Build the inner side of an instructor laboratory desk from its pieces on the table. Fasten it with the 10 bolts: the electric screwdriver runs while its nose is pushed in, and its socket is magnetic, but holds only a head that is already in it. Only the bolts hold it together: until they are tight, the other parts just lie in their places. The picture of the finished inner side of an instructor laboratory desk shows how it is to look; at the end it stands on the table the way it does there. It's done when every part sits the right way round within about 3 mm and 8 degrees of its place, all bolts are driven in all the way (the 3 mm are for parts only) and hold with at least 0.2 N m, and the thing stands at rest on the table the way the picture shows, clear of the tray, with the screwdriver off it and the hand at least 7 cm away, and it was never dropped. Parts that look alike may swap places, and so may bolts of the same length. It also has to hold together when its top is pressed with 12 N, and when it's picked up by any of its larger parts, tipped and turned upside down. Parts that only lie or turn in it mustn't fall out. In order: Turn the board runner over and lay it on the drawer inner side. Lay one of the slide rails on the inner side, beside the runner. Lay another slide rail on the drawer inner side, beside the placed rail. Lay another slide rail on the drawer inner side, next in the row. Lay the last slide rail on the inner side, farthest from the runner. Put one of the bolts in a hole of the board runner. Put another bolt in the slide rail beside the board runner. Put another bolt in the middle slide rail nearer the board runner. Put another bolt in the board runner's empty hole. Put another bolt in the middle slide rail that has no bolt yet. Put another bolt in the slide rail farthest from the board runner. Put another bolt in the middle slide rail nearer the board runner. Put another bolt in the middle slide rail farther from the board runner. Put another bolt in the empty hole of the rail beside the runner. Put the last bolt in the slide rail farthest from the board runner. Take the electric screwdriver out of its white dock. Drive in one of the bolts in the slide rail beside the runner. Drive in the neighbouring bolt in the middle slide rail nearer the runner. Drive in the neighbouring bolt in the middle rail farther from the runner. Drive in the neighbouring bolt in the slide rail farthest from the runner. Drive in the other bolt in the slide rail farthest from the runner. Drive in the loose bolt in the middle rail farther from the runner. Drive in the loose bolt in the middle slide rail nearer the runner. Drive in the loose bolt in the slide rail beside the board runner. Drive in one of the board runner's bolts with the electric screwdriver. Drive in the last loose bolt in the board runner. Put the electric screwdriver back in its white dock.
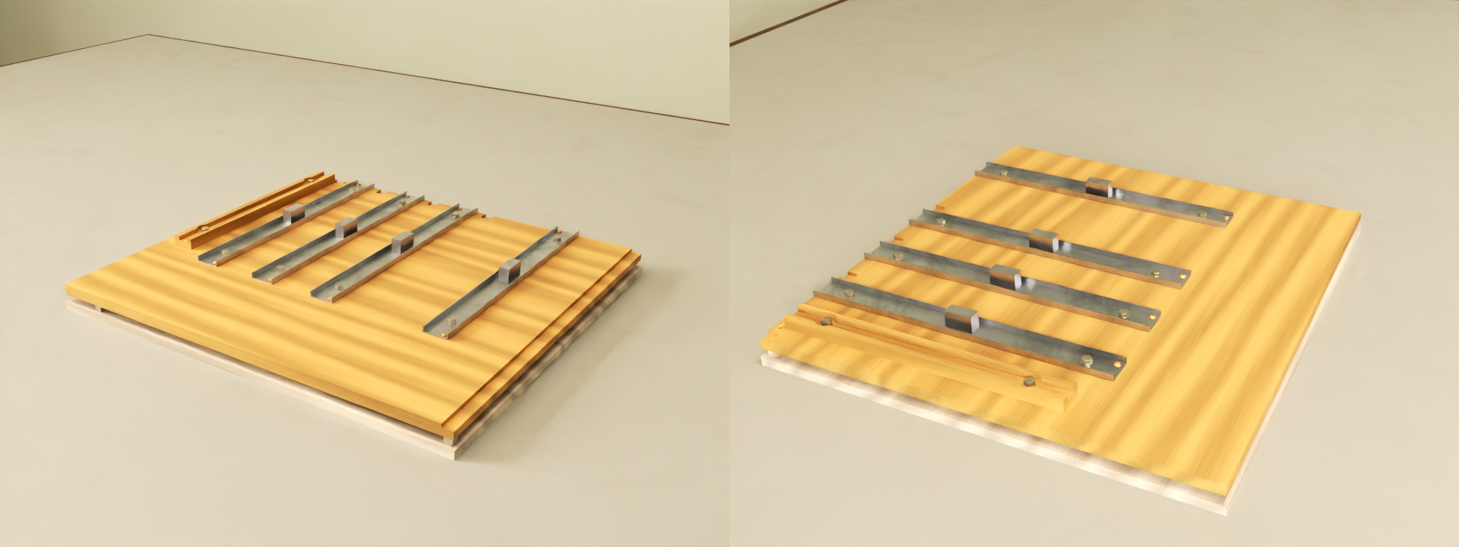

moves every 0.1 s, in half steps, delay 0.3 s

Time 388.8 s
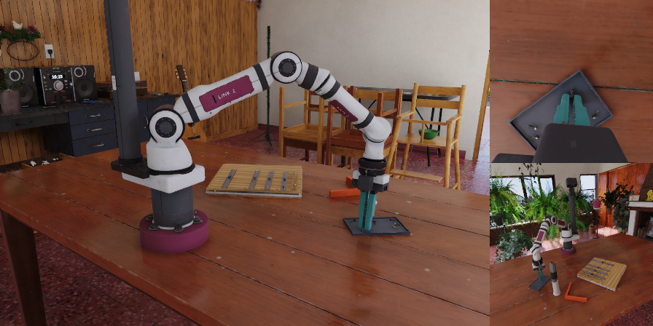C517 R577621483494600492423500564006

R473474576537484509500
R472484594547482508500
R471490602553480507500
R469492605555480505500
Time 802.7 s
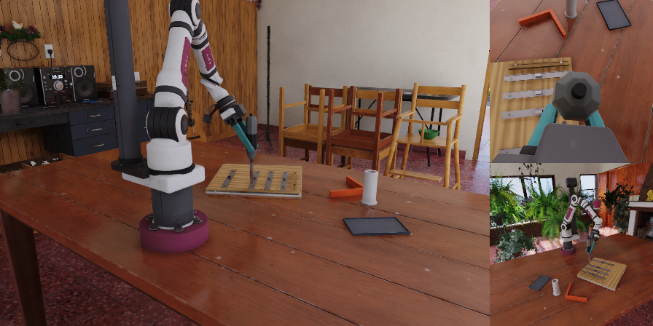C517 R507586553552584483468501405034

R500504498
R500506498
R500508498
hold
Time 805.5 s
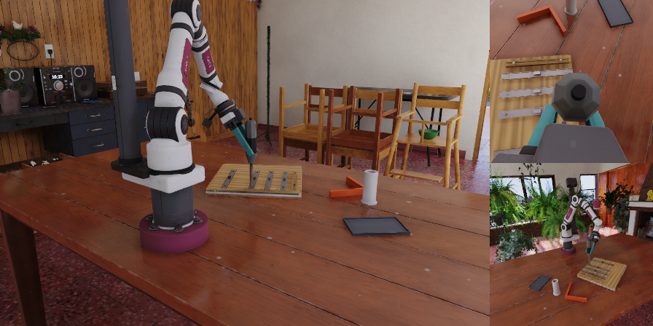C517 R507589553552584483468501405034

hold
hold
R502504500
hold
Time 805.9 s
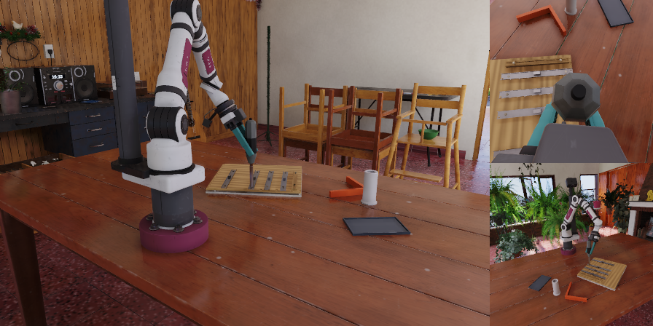C517 R507589553552584483468501405034

R500504500
R500506500
hold
hold
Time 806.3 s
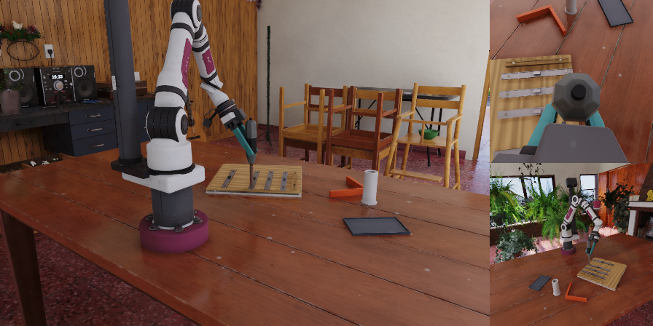C517 R507589553552584483468500405034

hold
hold
hold
hold
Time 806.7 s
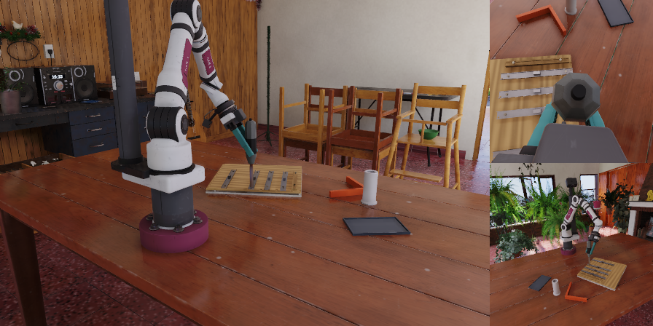C517 R507589553552584483468500405034

hold
hold
hold
hold
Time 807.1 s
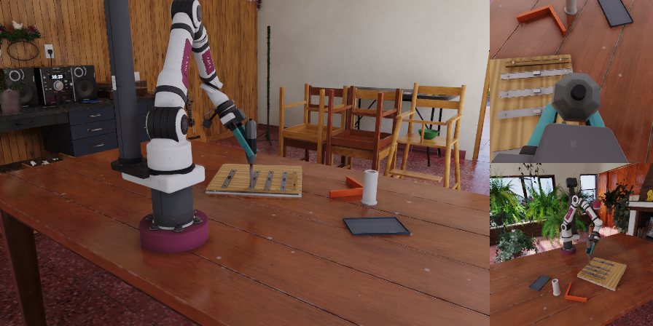C517 R507589553552584483468500405034

hold
hold
hold
R500492500
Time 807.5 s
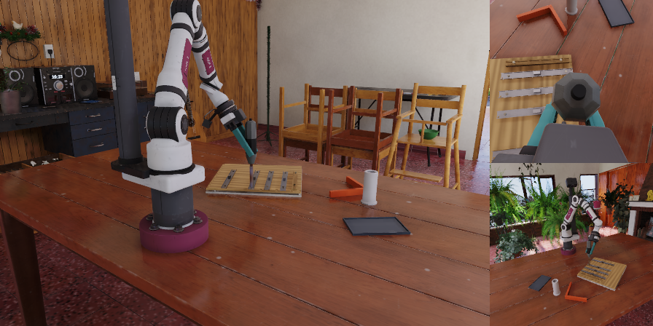C517 R507589553552584483469500405034

R500480500
R500482500
R500488500
hold
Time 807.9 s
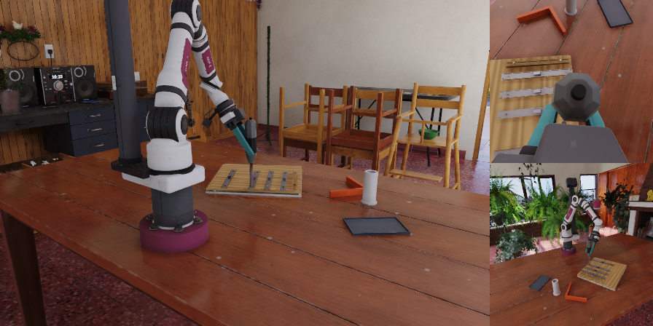C517 R507588553552584483468500405034

hold
hold
hold
hold
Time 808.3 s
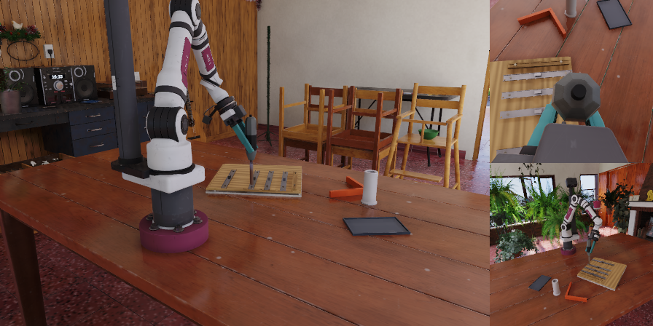C517 R507586553552584483468501405034

hold
hold
hold
hold
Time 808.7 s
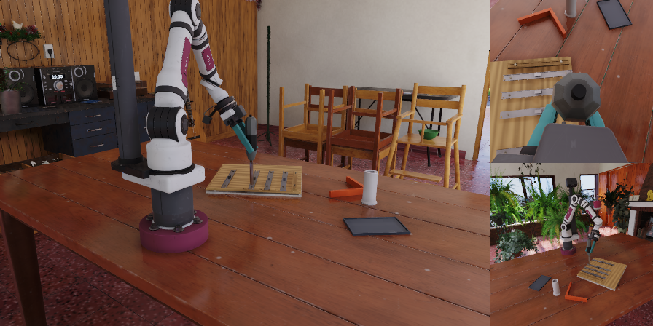C517 R507586553552584483468501405034

hold
hold
hold
hold
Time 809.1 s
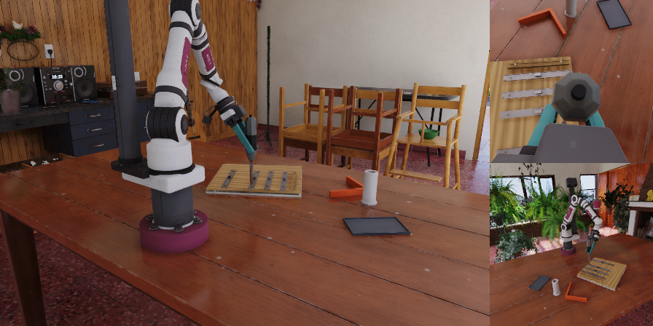C517 R507586553552584483468501405034

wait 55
R502496500
R510488499
R524482497
R544486496
R556492495
R548496494
R534498496
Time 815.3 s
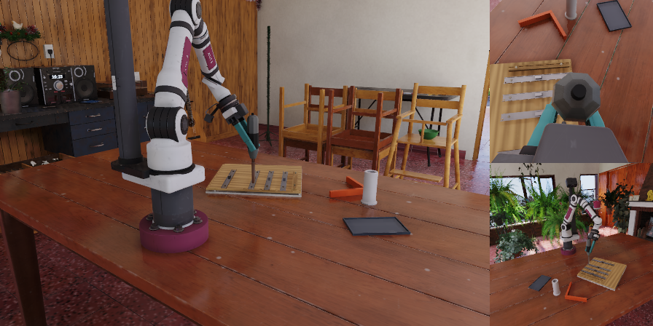C517 R509584553552584483468501405034

R516498498
R504498499
R500498500
hold
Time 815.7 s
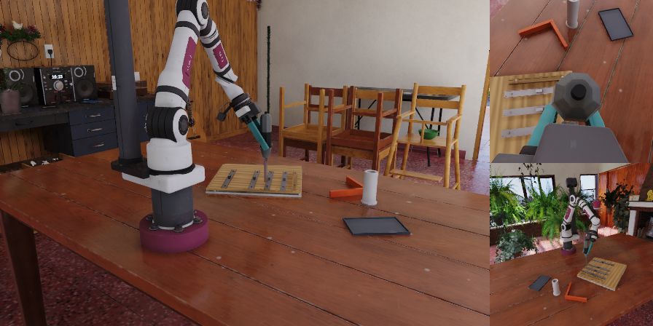C517 R519584552551584483468500405034

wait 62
R498502500
R498508500
R498510500
R498510500
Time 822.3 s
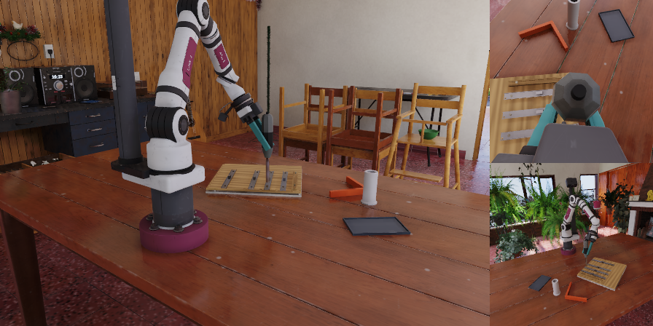C517 R520584552552584483468501405034

R500508500
R500504500
R500502500
R500504500
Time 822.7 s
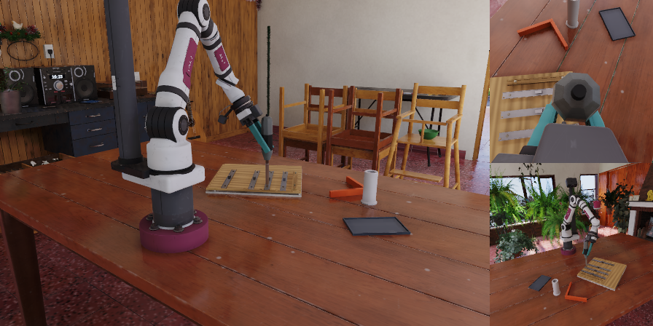C517 R519586552552584483468501405034

R500506500
R500508500
hold
R500506498
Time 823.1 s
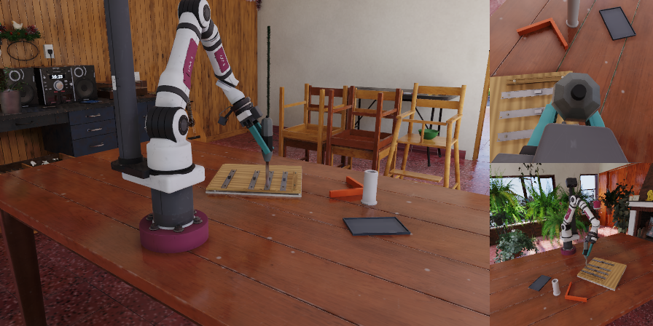C517 R519587552552584483468500405034

R498508498
hold
hold
R500508502
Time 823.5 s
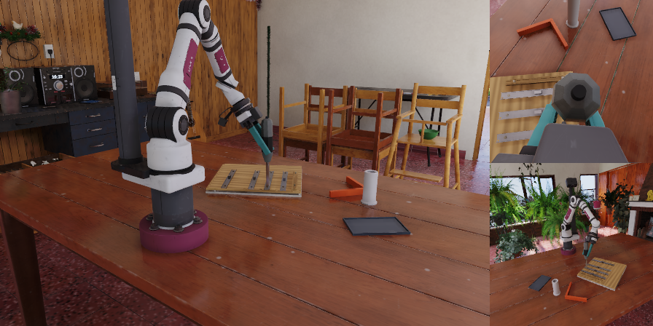C517 R520587552553583483468501405034

R500508500
hold
hold
R502506500
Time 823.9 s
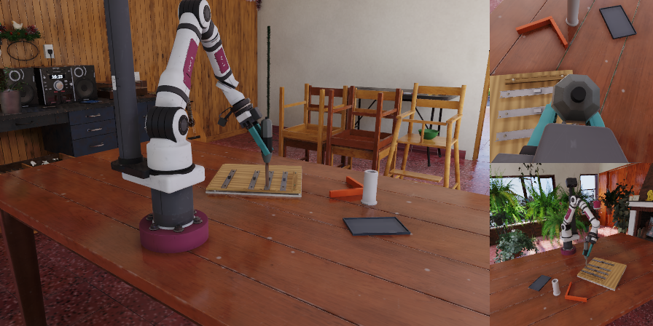C517 R519588552552584483468500405034

hold
hold
hold
R502506500
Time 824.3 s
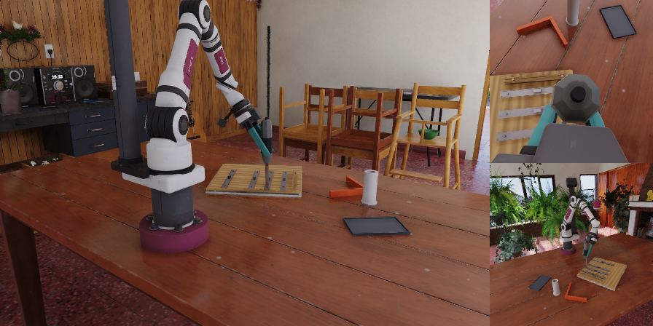C517 R519588552552584483468500405034

hold
R500506500
hold
hold
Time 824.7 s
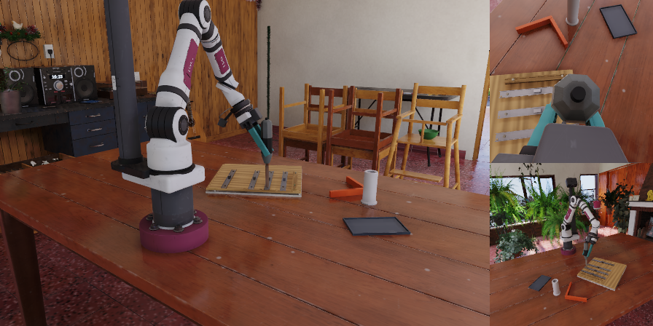C517 R519589552552584483468500405034

hold
hold
hold
hold
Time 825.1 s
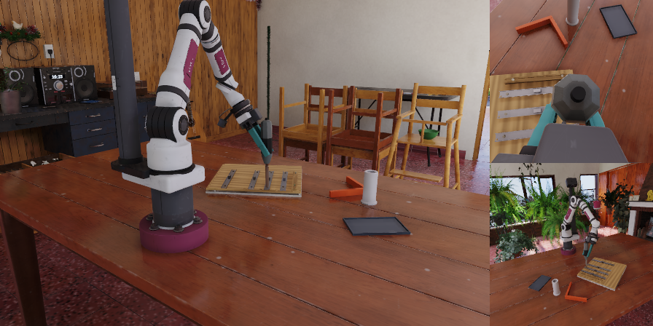C517 R519589552552584483468500405034

R502506498
hold
hold
hold
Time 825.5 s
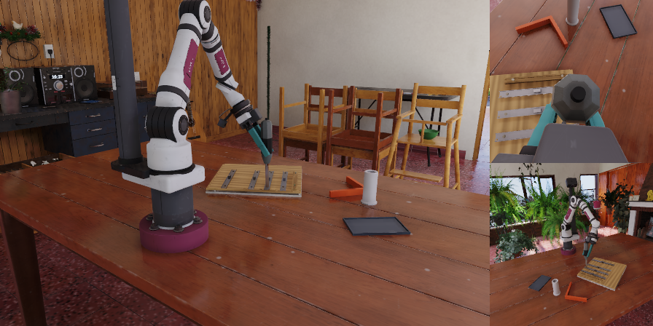C517 R519589552552584483468500405034

hold
hold
hold
R502506500
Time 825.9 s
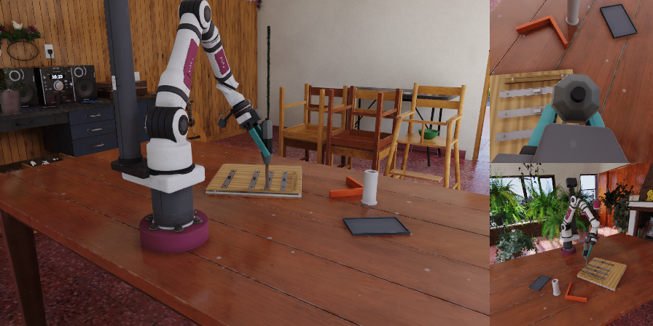C517 R519589551552584483468501405034

hold
R502506498
R502508498
hold
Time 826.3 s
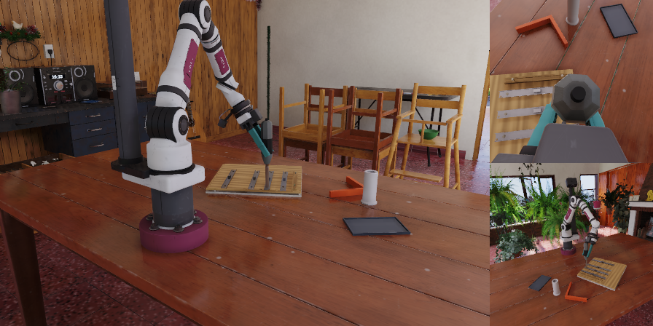C517 R519589552552584483468500405034

hold
hold
hold
hold
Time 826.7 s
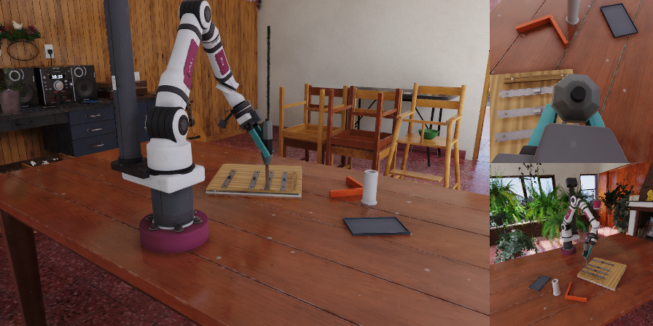C517 R519589551551584483468501405034

hold
hold
hold
hold
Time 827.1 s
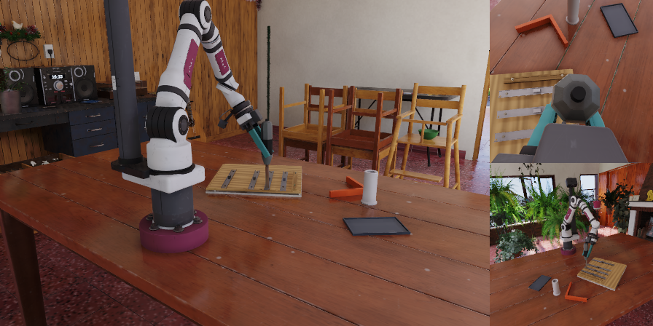C517 R519589551551584483469501405034

hold
R500502500
R500490500
R500480500
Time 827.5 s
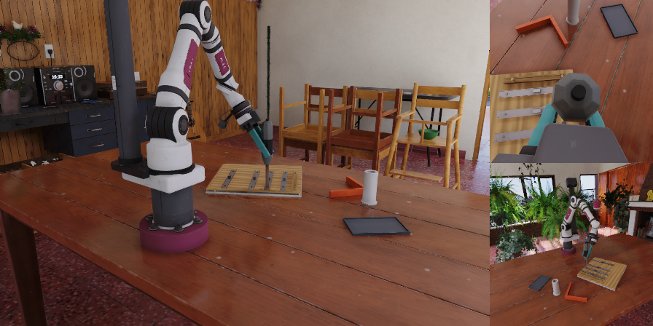C517 R519589551552584483469500405034

R500484500
hold
hold
hold
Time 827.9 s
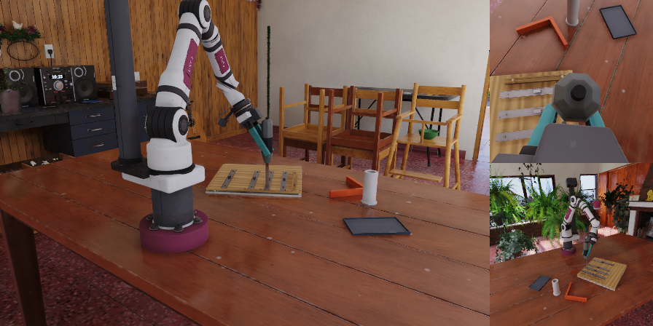C517 R519588551552584483468500405034

hold
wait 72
R502494500
R510486499
R524482497
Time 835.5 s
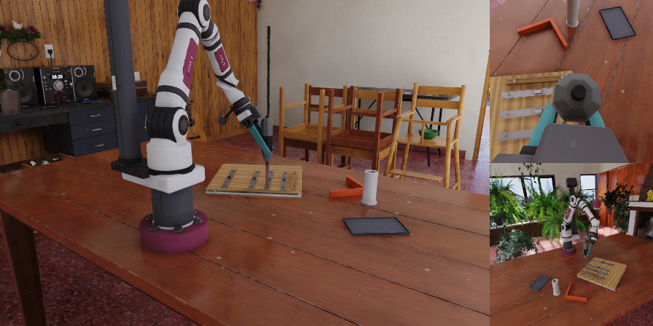C517 R519587551552584483468501405034

R546486494
R556494493500500500500
R549498492
R531498494
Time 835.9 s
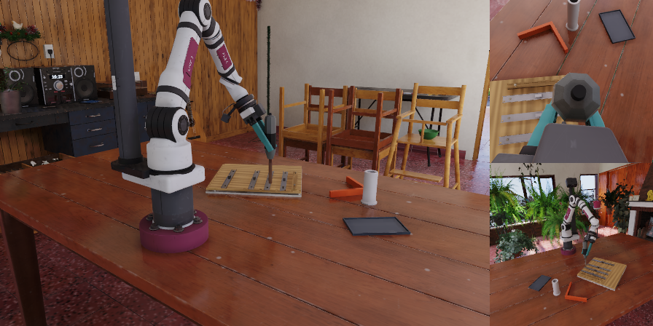C517 R523584551551584483468501405034

R514496498500498500500
hold
hold
R500498500
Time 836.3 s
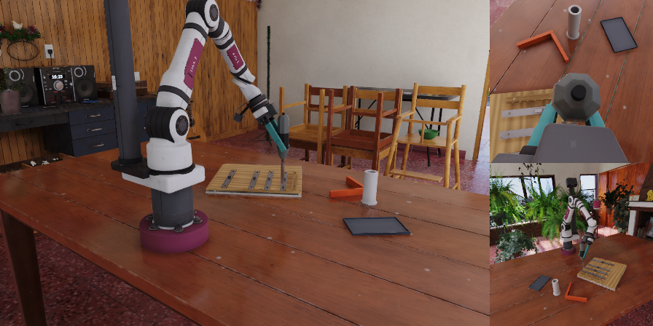C517 R532584549551584483468500405034

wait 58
R500500500
R500502502
R500506502
R498508502
R498508500
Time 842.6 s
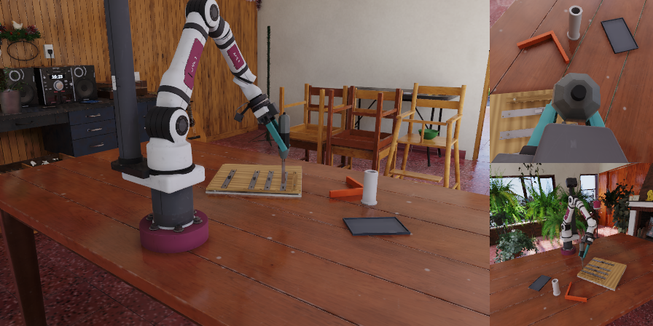C517 R532584549551584484469500405034

R498506500
R500504500
R500502500
R500504500
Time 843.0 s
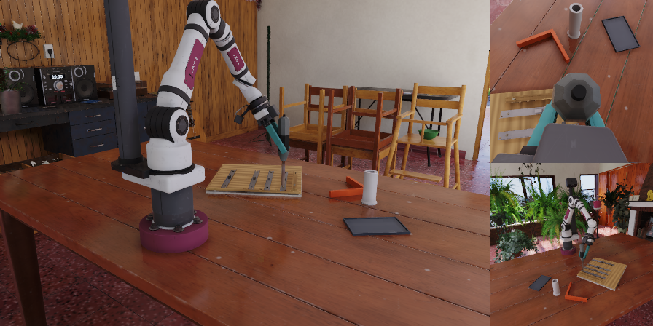C517 R532586550551584483469500405034

R500504498
R500504498
hold
R500504500
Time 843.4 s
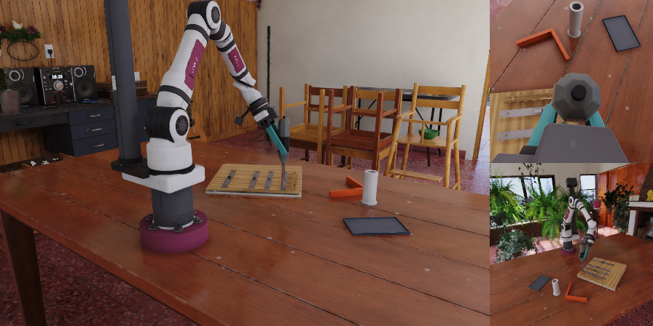C517 R532587550551584483469500405034

R500506500
R498506502
R498506502
hold
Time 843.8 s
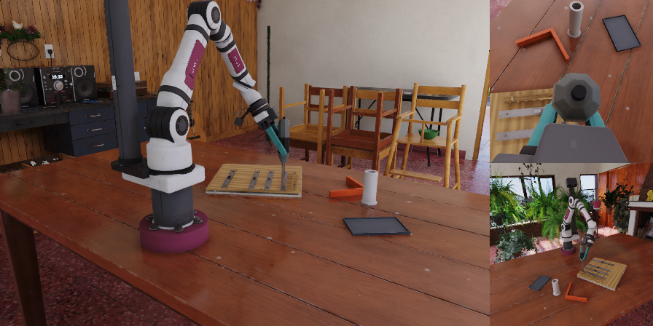C517 R532588550551584484469500405034

R500506500
R500506500
hold
R500506500
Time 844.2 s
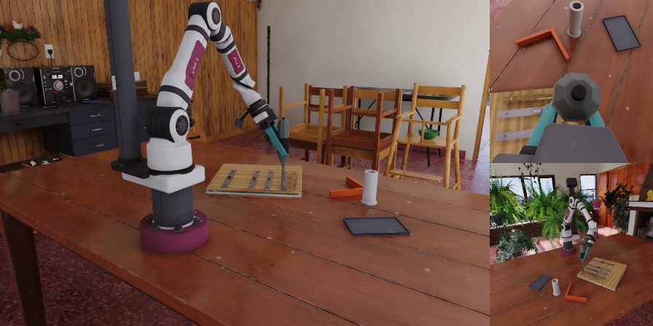C517 R532588550552584483469500405034

hold
R500506500
hold
R500506500
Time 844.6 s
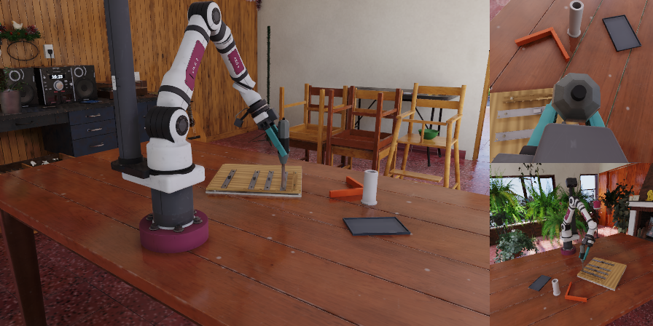C517 R532588550551584483469500405034

R502506500
hold
R502506500
hold
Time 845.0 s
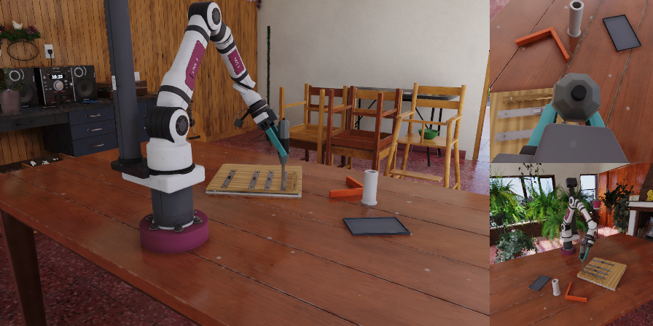C517 R532589550551584483469500405034

hold
R500504500
hold
R500506500
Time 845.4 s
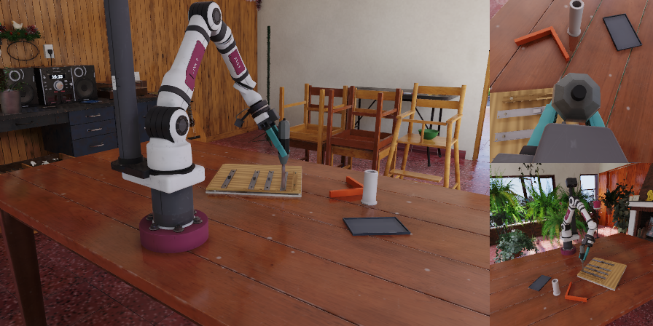C517 R532589550551584483469500405034

hold
hold
hold
hold
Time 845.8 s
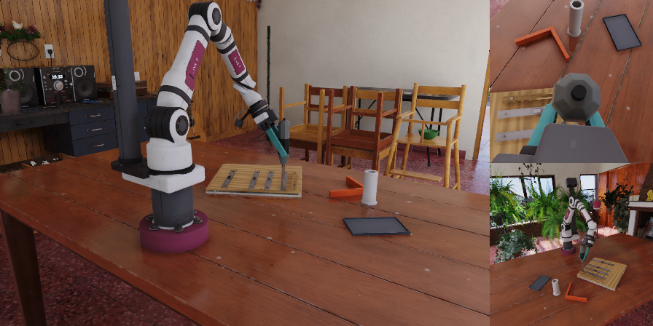C517 R532589550551584483469500405034

hold
hold
hold
R502506500
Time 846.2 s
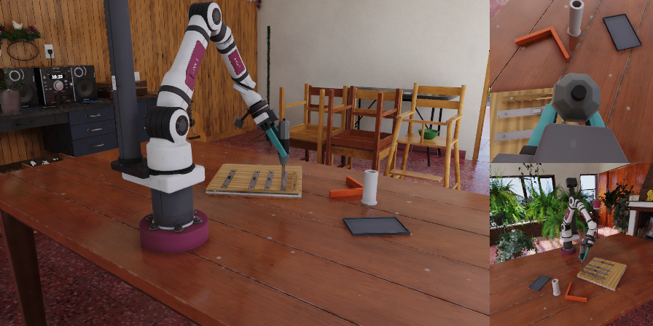C517 R532589550551584483469500405034

hold
R500506500
hold
hold
